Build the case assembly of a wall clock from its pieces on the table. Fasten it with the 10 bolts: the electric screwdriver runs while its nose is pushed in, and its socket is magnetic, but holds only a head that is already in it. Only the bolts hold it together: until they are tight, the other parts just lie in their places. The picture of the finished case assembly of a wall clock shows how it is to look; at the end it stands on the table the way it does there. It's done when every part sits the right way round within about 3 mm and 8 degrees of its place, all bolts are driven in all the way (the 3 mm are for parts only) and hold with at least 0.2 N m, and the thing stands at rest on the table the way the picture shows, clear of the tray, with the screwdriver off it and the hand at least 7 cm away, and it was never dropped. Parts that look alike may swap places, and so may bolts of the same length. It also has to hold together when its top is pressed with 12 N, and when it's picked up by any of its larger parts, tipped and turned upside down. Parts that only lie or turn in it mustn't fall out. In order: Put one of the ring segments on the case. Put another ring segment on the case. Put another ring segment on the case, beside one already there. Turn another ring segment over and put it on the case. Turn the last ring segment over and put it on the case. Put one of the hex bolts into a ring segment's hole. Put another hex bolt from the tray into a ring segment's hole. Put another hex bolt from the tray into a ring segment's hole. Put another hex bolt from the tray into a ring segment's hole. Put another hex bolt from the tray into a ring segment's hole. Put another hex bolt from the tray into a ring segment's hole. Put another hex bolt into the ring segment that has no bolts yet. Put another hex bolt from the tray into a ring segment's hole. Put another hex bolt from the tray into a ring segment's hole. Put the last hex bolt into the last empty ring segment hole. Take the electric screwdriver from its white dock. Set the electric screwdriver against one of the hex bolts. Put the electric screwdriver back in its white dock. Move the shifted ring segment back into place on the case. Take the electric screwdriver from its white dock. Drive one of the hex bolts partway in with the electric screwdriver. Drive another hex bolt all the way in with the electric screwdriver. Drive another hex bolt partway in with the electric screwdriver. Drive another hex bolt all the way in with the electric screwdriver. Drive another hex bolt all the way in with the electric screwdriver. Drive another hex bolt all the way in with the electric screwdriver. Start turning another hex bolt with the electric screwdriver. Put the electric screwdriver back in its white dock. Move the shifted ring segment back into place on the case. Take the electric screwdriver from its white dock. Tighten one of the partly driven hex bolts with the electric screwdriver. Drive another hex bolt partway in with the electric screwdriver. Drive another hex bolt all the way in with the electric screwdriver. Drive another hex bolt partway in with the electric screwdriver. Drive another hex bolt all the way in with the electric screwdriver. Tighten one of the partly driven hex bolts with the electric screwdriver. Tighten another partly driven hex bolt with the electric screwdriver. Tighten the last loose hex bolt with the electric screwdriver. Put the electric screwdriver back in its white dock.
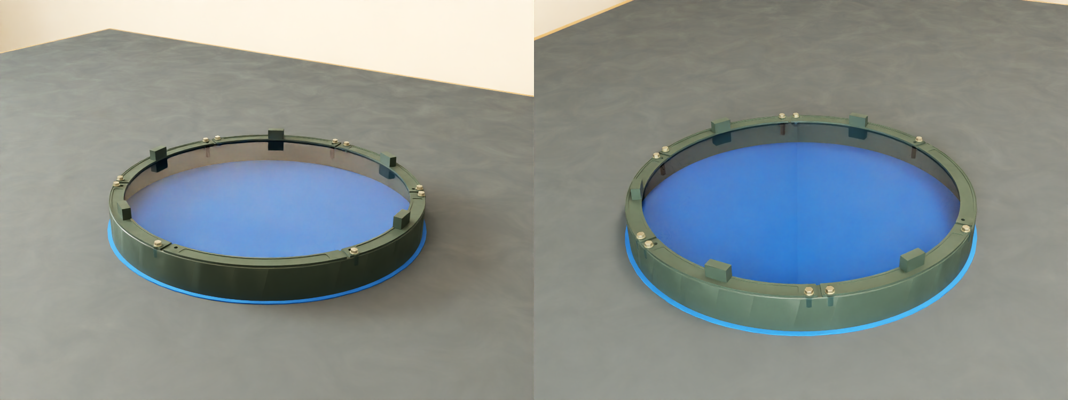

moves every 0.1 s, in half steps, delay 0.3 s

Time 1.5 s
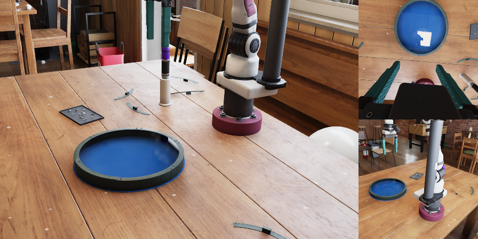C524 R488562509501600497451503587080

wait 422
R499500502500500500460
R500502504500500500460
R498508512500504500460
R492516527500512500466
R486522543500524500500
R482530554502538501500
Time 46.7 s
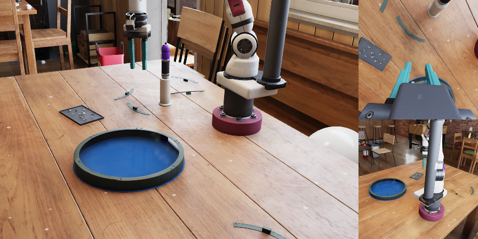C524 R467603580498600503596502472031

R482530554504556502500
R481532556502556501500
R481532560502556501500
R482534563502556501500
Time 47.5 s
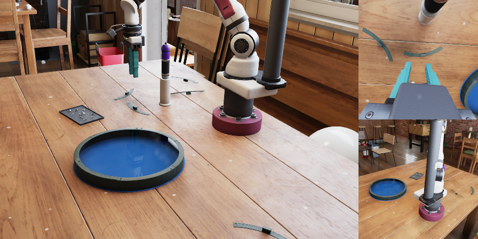C524 R459617606501600503537503407031

R478540570501552503500
R477542572503550504500
R478544570504546502500
R480542562504542502500
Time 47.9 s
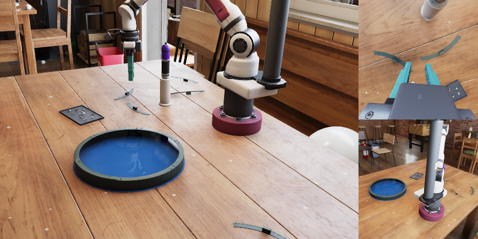C524 R456624619502600503502503400031

R483538548502534501500
R489530528502520501500
R492522514502510501500
R495514504
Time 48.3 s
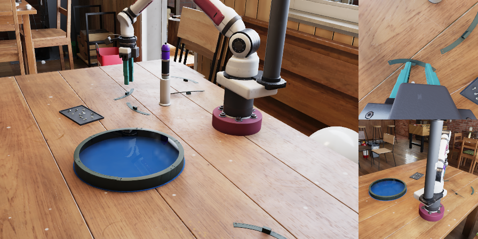C524 R452633633502600503469504405031

R499508502
R500504500502500501500
hold
hold
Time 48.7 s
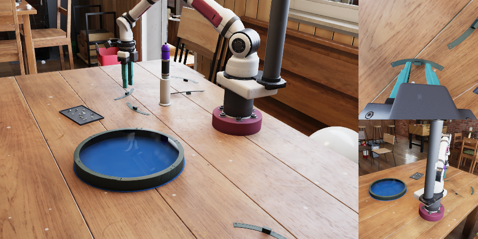C524 R451638636503600503462504408031

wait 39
R500502500
R497506501
R494518503
R491532504
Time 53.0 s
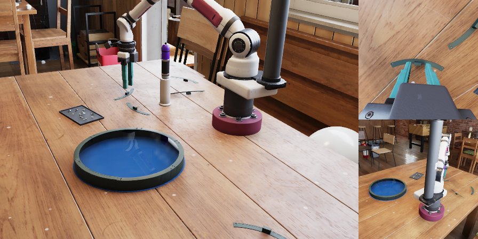C524 R451638636502600504462505408031

R494534503
R499528502
R500518500
R500508500
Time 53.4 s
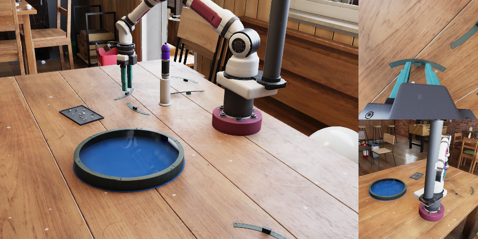C524 R450642637502600504462505408031

hold
R500500500500498500484
R500500500
hold
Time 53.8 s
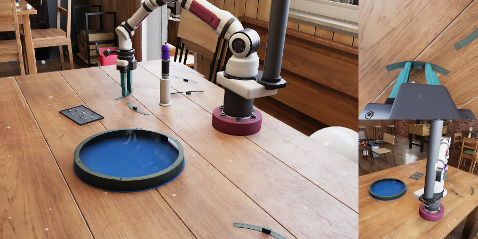C524 R450646637502600504462505408031

hold
hold
R500500500500500500495
hold
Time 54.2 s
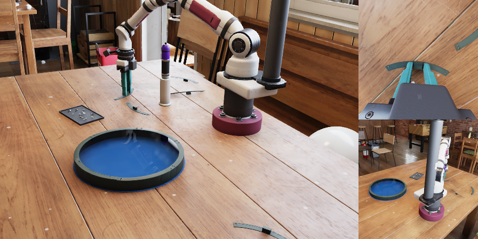C524 R450646637502600504463505407018

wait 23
R500498500
R500494500
R499486497
R499472493500496500500
R499464481500486500500
R493466458500472500500
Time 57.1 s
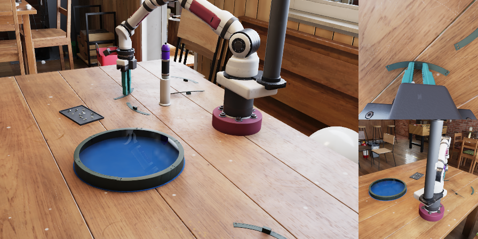C524 R449645637502600504463505407017

R489474437498462499500
R487482427498454499500
R488488425498448499500
R486492424498446499500
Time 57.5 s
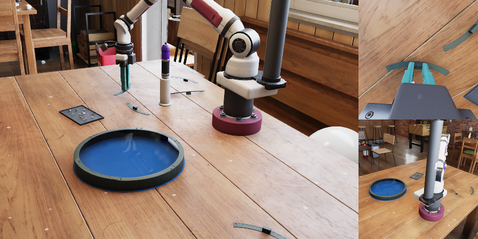C524 R448638630501600505477505403017

R485494426498446499500
R487494427498444499500
R489494428498444499500
R491494429498444499500
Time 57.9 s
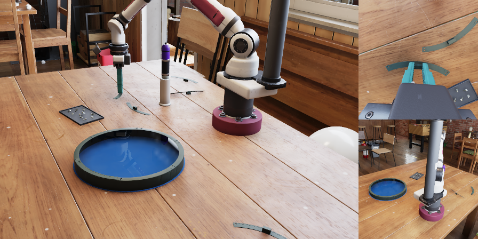C524 R445636614500600505514505401017

R490496431498444499500
R491496432498444499500
R490496433497444501500
R490494435497442501500
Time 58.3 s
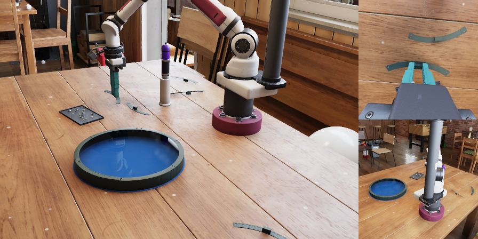C524 R443634598499600505553505416017

R490494435498442499500
R488494434498444499500
R487494436498444499500
R489494437498444499500
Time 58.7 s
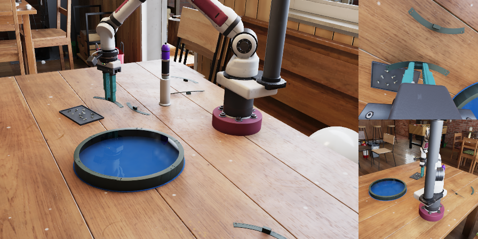C524 R441633584497600504584504446017

R490496435498444499500
R490498435499442502500
R489496437499442502500
R490494435498444499500
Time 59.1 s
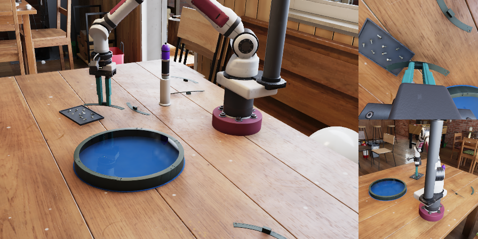C524 R438632570497600502599503485017

R489494433498444499500
R487496432497444501500
R487496432497446501500
R487496432498446499500
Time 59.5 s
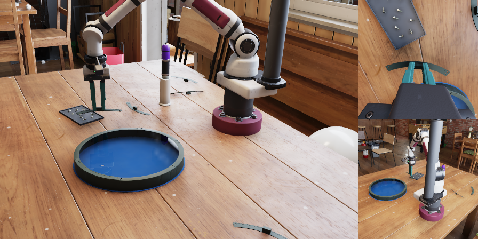C524 R436631555497600501596503528017

R487494432500444500500
R488494430499444502500
R488496430497446501500
R488496425498448499500
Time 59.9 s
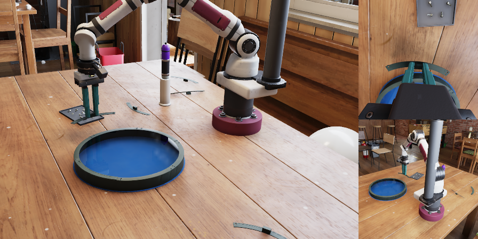C524 R434630541498600499577502564017

R487494423497448501500
R486496420497448501500
R485498423497452501500
R486502429499460502500
